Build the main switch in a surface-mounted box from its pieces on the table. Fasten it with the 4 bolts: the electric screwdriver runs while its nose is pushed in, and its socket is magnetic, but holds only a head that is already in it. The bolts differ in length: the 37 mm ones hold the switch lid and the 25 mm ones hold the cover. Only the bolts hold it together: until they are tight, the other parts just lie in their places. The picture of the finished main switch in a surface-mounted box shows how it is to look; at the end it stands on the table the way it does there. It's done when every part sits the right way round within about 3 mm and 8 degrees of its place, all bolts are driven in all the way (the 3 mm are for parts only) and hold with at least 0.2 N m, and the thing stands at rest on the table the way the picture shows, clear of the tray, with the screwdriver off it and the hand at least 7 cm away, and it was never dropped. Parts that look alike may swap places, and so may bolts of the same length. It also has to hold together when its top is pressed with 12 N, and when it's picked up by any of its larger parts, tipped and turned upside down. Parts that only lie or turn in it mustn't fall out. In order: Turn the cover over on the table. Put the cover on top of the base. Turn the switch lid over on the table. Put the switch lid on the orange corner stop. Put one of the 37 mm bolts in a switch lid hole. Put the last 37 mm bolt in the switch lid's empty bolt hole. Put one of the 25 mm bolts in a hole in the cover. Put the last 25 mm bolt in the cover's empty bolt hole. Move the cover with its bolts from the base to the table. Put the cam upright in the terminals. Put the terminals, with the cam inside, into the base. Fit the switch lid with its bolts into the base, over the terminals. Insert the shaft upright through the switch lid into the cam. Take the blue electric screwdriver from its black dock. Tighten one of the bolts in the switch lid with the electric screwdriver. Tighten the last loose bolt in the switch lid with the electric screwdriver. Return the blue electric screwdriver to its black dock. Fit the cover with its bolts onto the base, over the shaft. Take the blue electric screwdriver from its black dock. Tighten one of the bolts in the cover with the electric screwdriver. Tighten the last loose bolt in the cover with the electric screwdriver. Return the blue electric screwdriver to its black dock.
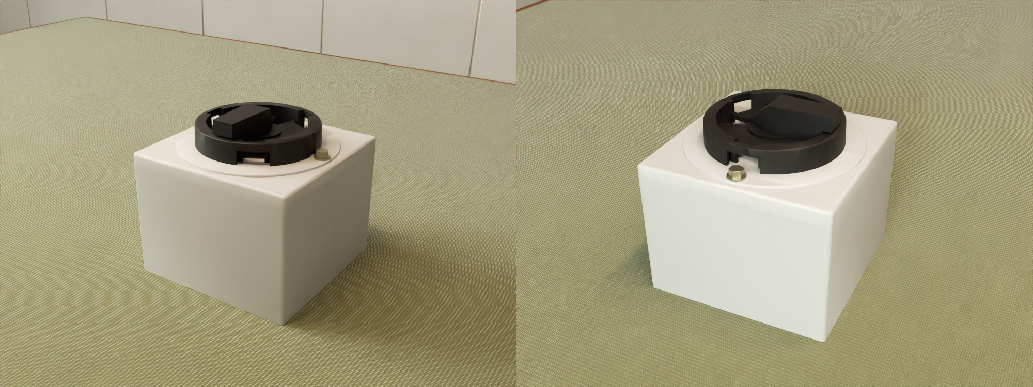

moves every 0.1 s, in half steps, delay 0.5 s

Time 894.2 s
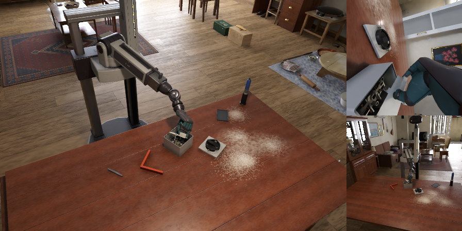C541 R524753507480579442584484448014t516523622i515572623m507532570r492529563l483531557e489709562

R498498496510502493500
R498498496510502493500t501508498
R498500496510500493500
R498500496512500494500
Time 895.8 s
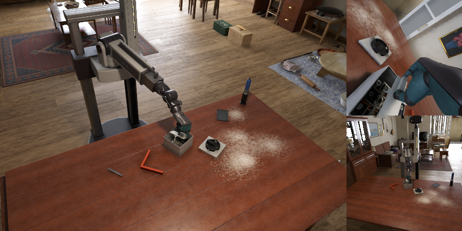C541 R523753506494595469580486441014t515523622i515572623m507532570r492529563l483531557e484703552

R496500495509500494500
R496500495512502494500
R496500495512502494500
R496500495512500494500
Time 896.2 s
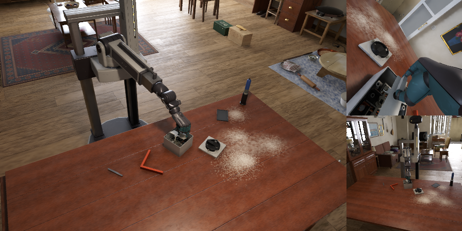C541 R523753506498597476578487439014t515523622i515572623m507532570r492529563l483531557e482702548

R496500495510500493500
R496500495510502493500
R496502495512502494500
R496502495512500494500
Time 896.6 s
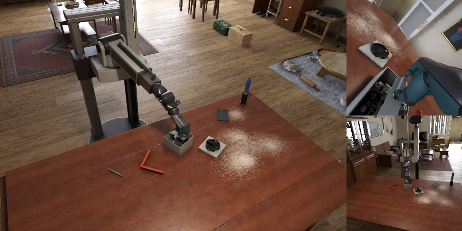C541 R523753505502599483577488438014t515523622i515572623m507532570r492529563l483531557e481702545

R497500493510500493500
R496500495510502493500
R496500495512502494500
R496500495512500494500
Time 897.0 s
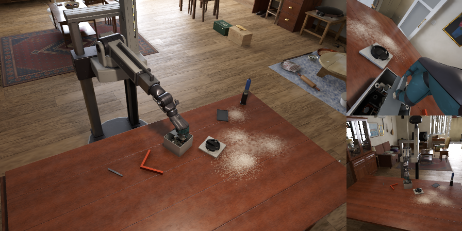C541 R522753505507599491576489436014t515523622i515572623m507532570r492529563l483531557e479702542

R495500494510500493500
R495502494509502494500t501508498
R498502496507502497500
R500500497504500498500
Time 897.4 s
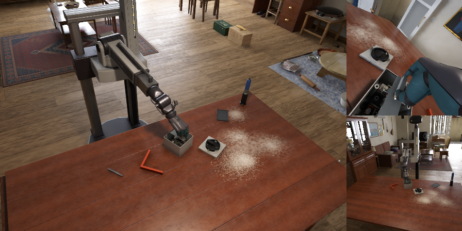C541 R522754504512599500575491435014t515523622i515572623m507532570r492529563l483531557e477702538

hold
R498500499
hold
hold
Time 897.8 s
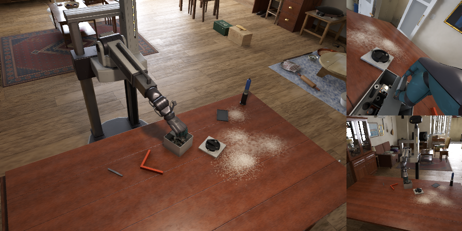C541 R521754504516599506575492434014t515523622i515572623m507532570r492529563l483531557e475702536

hold
hold
hold
hold
hold
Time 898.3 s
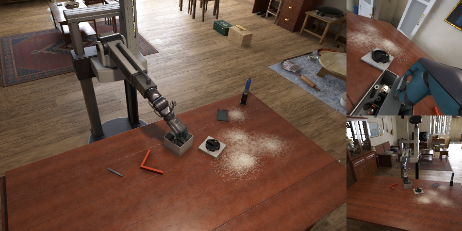C541 R521754504517598507575492434014t515523622i515572623m507532570r492529563l483531557e475702535

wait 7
Rt502508498
hold
hold
Rt500508498
hold
hold
hold
hold
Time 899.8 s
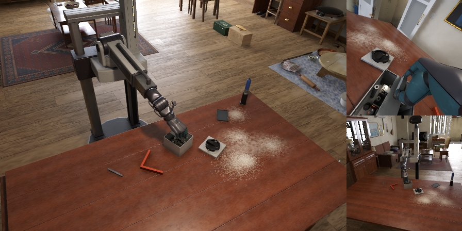C541 R521754504517598507575492434014t517523622i515572623m507532570r492529563l483531557e475702535

hold
hold
hold
hold
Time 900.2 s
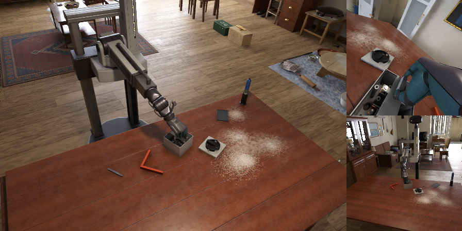C541 R521754504517598507575492434014t516523622i515572623m507532570r492529563l483531557e475702535

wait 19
Rt500508498
hold
hold
R498500499499500502500
R500504500498498506500
R502508501496494509500
R503512502496492512500
R502514504496494512500
R499516502
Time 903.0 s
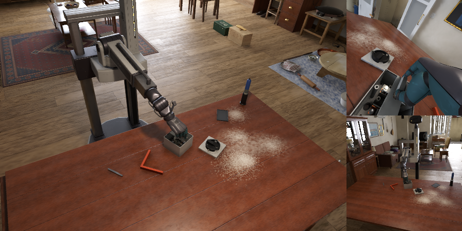C541 R521754504516598506575492434014t516523622i515572623m507532570r492529563l483531557e475702535

R497514500
R498512499
R498510499
hold
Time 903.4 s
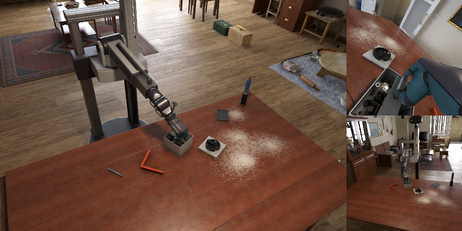C541 R522756505508600504578496437014t516523622i515572623m507532570r492529563l483531557e478703536

hold
hold
hold
hold
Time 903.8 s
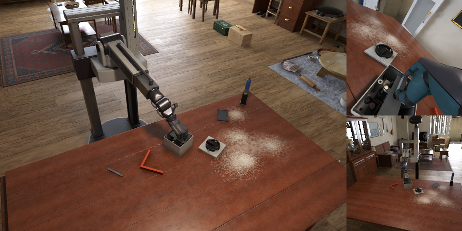C541 R522759505507600504578497438014t516523622i515572623m507532570r492529563l483531557e478705536

hold
hold
hold
hold
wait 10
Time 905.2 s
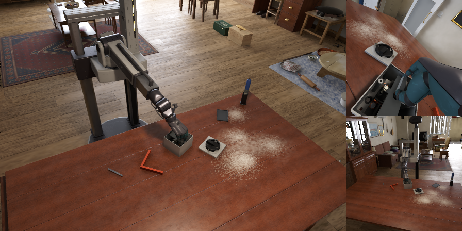C541 R521759505507600504578497438014t516523622i515572623m507532570r492529563l483531557e478705536

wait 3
R498502499
R498504499500498500500
R498506499
R500506497
R500504497
R498504499
R498504499
R498502496
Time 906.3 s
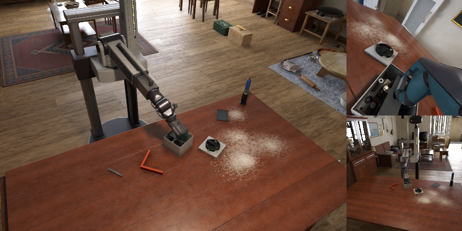C541 R521760505507600504579497438014t516523622i515572623m507532570r492529563l483531557e478706536

hold
R500500497
R501500498
R504502501
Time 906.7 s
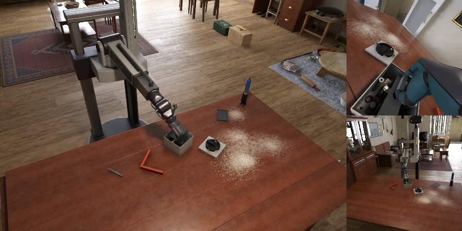C541 R521761505507600504579497438014t516523622i515572623m507532570r492529563l483531557e478707536

R503502502
R500500503
R499500502
R497500500
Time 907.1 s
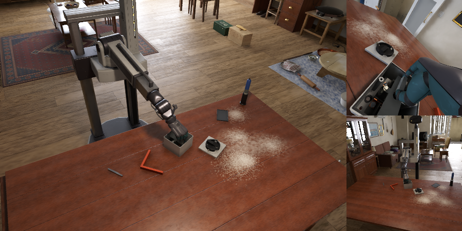C541 R521761505507600504579497438014t516523622i515572623m507532570r492529563l483531557e478707536

R495500496
R495500494
R495502494
R496504495
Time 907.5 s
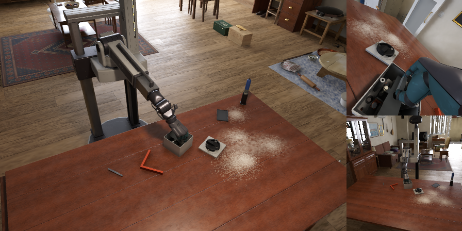C541 R522762505507600504579497438014t516523622i515572623m507532570r492529563l483531557e479707536

R500504497
R501506498
R503508500
R502508501498500499500
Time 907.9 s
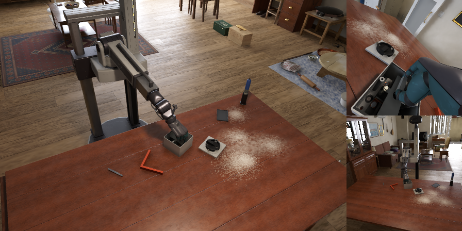C541 R521762505507600504579497438014t516523622i515572623m507532570r492529563l483531557e478707536

R499508502497500498500
R499508502
R498506499498500496500
R498506499
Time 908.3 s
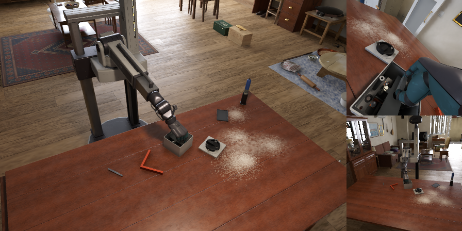C541 R522763505507600504579496438014t516523622i515572623m507532570r492529563l483531557e478708536

R496506499497500498500
R497506498497500498500
R498506499
R498506499500500497500
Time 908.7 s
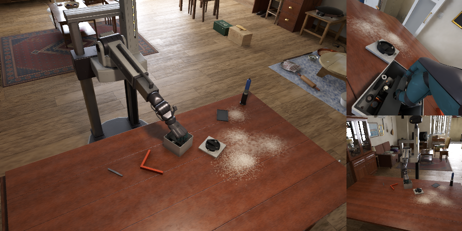C541 R521765505510600502578493438014t516523622i515572623m507532570r492529563l483531557e478710537

R498506499
R498506499498500499500
R498504499498500499500
hold
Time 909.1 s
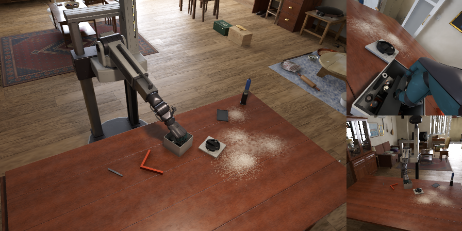C541 R521766505511599500578491438014t516523622i515572623m507532570r492529563l483531557e477712538

hold
hold
hold
hold
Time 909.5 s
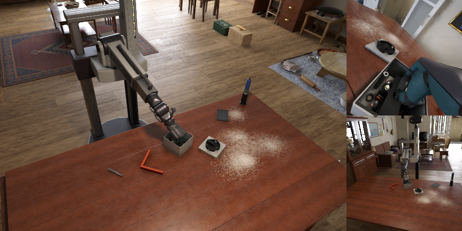C541 R521767505512599499578490439014t516523622i515572623m507532570r492529563l483531557e476713538

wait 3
Rt500504500i500496500
Rt500501500i500501500
R498500499t500499500
R497500500
Rt500499500i500501500
Rt500498500
Ri500501500
